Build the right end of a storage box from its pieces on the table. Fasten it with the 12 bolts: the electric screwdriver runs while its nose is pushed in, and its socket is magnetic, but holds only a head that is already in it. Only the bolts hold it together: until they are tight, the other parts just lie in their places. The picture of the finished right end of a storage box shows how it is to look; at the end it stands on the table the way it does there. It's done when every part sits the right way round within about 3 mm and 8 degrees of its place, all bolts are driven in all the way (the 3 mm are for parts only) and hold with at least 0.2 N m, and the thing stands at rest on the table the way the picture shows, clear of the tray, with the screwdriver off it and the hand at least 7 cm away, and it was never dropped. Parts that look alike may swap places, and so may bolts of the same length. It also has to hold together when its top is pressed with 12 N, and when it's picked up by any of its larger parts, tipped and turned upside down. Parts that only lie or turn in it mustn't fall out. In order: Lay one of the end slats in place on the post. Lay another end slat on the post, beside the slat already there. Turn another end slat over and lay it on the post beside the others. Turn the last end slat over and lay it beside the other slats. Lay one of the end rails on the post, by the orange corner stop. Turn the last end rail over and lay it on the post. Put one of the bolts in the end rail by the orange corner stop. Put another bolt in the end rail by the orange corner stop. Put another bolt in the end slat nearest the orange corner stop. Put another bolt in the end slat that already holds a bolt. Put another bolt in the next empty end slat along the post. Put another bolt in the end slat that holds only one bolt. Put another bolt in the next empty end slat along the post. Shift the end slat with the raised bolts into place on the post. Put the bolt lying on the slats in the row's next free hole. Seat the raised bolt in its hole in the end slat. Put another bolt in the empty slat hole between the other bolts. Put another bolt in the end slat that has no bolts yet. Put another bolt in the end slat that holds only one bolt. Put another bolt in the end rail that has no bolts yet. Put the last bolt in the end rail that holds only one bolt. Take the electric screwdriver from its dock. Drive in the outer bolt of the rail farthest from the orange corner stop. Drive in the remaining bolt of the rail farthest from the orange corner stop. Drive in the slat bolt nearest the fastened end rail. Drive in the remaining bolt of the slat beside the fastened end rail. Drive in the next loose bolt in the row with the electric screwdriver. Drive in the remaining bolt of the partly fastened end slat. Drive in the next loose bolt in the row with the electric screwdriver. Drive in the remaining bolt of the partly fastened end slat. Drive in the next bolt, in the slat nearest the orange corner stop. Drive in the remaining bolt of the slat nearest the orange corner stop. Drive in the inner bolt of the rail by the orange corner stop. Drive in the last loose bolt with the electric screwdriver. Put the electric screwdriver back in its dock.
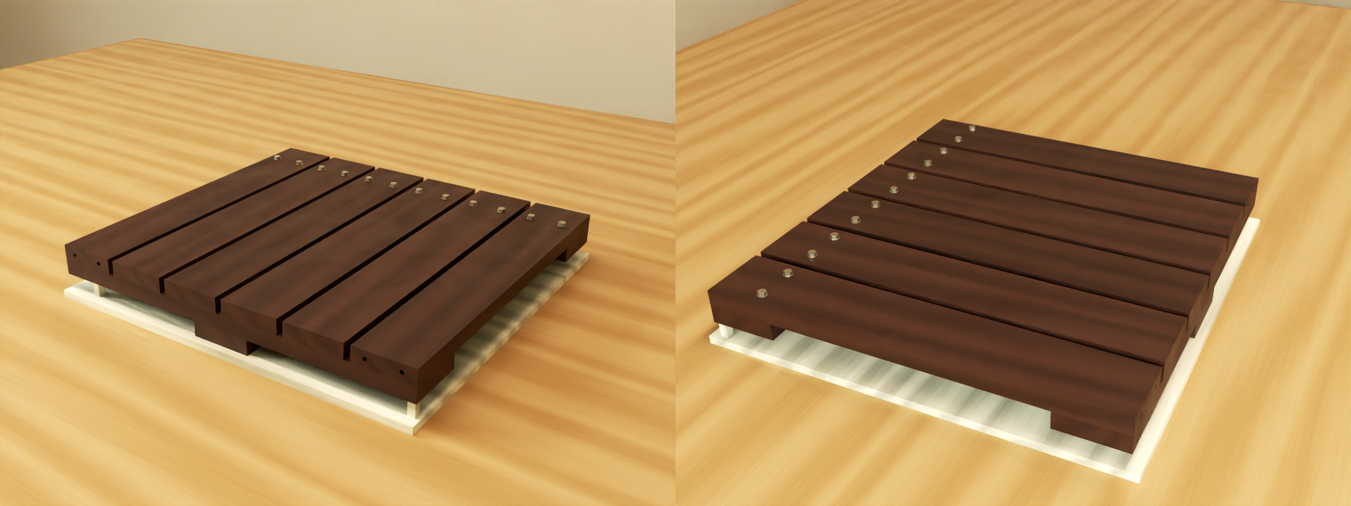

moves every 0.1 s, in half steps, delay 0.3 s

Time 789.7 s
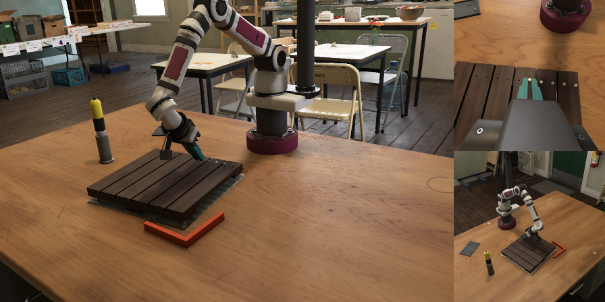C523 R474614515524579557589506454006

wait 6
R502502501
R502502501500500500514
R502502501500500500507
hold
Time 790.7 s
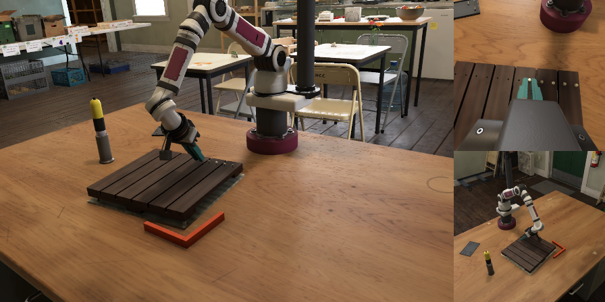C523 R474614516524579556589506454006

hold
hold
hold
hold
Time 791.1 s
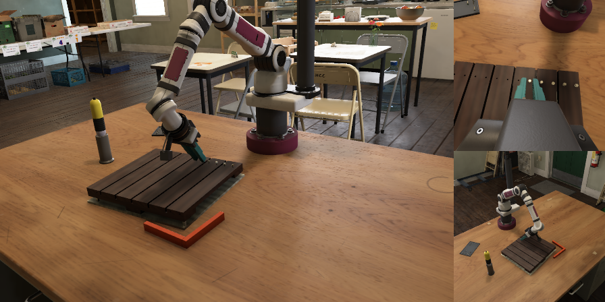C523 R474615516524579556589506454013

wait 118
R500494500500498500500
R500484500499496502500
R496476503496488503500
R491474509491476504500
R486480517486466504500
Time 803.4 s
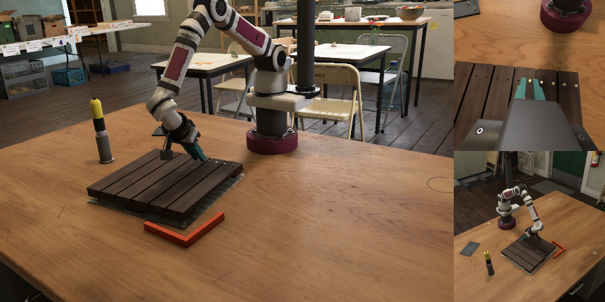C523 R474613516523579556589506455013

R482488524485464503500
R480494528485464503500
R480496532485462503500
R479496534486462501500
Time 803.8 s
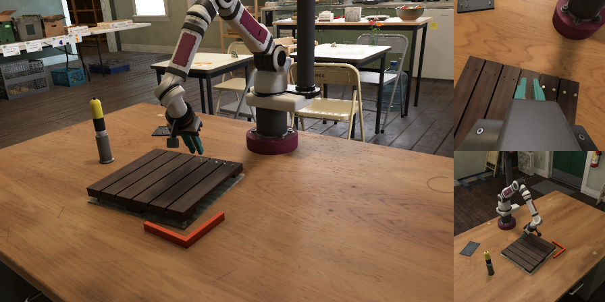C523 R472609519510585553596505474013

R477494533487462499500
R478496531487464499500
R480496532487464499500
R481498533485464498500
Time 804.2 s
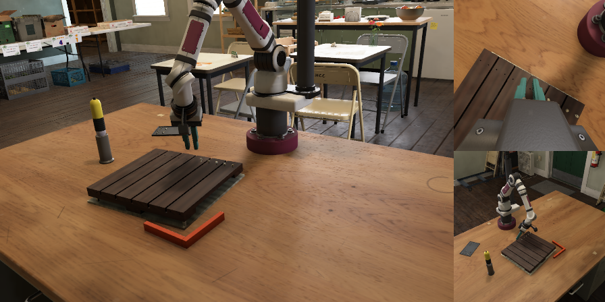C523 R467608525496590543600504500013

R481498533486462497500
R481498533487462495500
R481496533487462495500
R481496533487464495500
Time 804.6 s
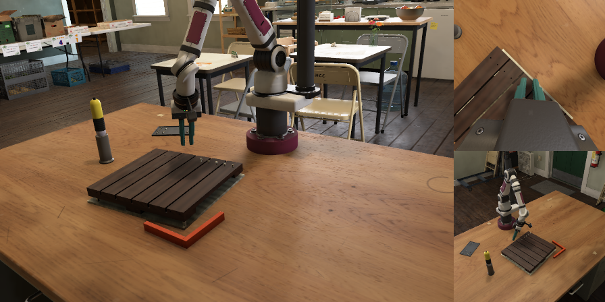C523 R463608532487594531597505525013

R484498532488464493500
R484498532489464491500
R485498531489466491500
R485498531490468492500
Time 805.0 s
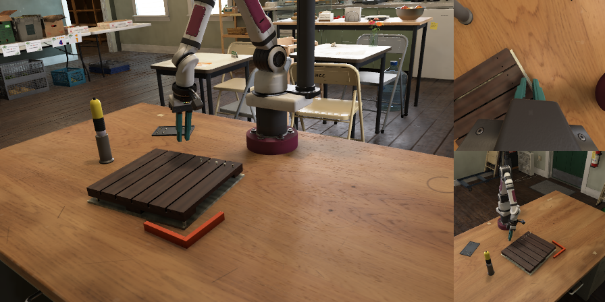C523 R459608539485597517587504550013

R486498529493470492500
R487498527493470492500
R488498525493470492500
R489500528494468490500
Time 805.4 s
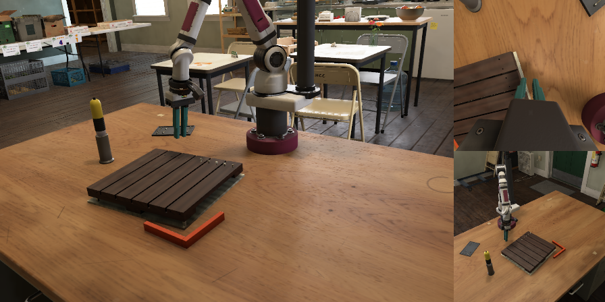C523 R456607545488599507573504568013

R488502530492468489500
R487502532493466487500
R486502533495464488500
R488504534496462486500
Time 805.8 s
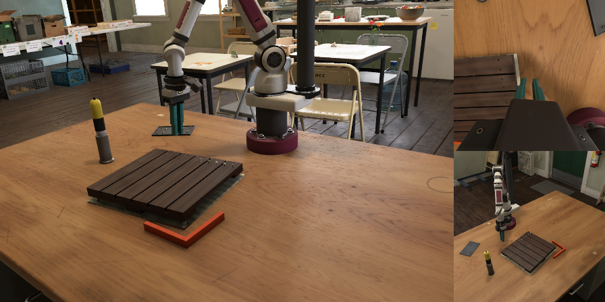C523 R454607551495600499557504582013

R488506537496462486500
R487506539497462485500
R486504538497462485500
R486504538499462486500
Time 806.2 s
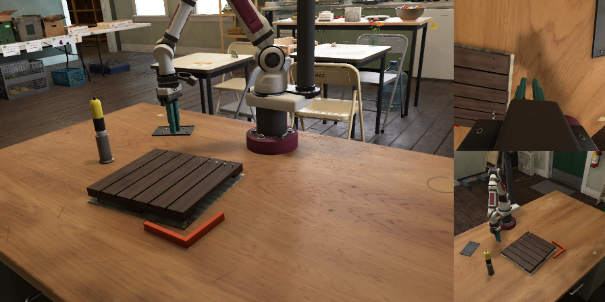C523 R451608558506600494535503594013

R486506538499462486500
R486508541502464485500
R486508541502464485500
R486506541503462486500
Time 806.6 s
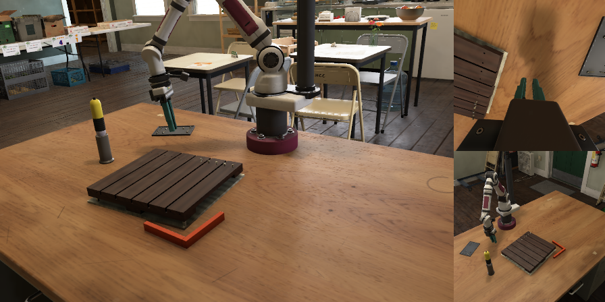C523 R448609566518598495508503600013

R485508540503462486500
R485508540506462485500
R486510541506464485500
R486510541508464486500
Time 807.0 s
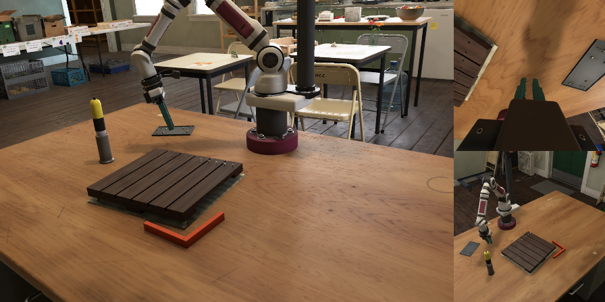C523 R446610574529596502482503598013

R486510542510462487500
R485510544510462487500
R486512542510462487500
R486512542511462488500
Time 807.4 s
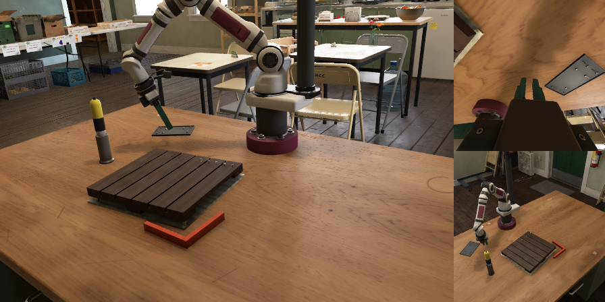C523 R443612582537592515458502591013

R483510543510462490500
R483510543512464491500
R484510541512462491500
R484510541514462492500
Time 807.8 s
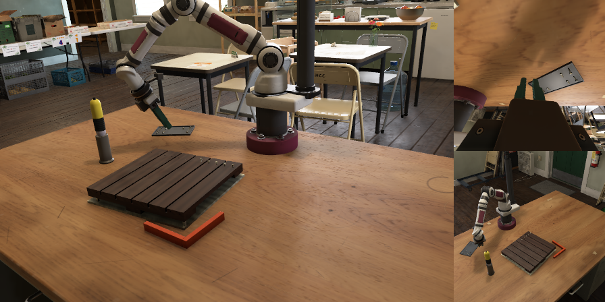C523 R440615591539587531435502576013

R481510542514462492500
R479510541516462493500
R478512540515462494500
R480512537516462495500
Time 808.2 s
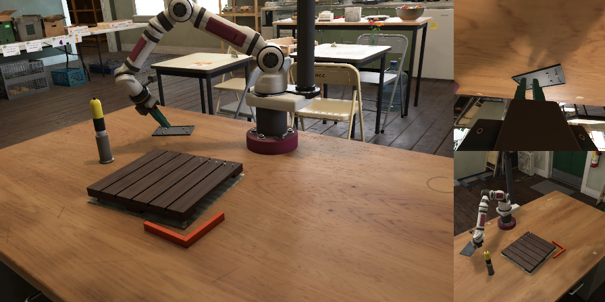C523 R436617600534581548418501557013

R481516533516462495500
R485520523513468498500
R491524511507480499500
R498520503504490500500
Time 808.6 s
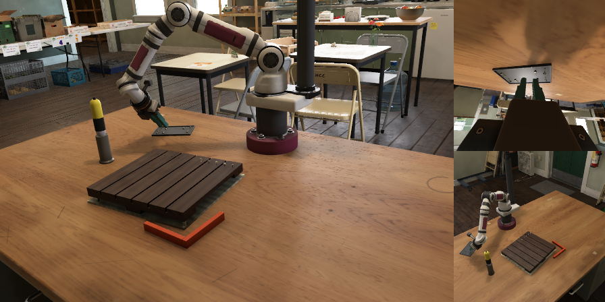C523 R432620608523573564406501534013

R500512500
hold
hold
hold
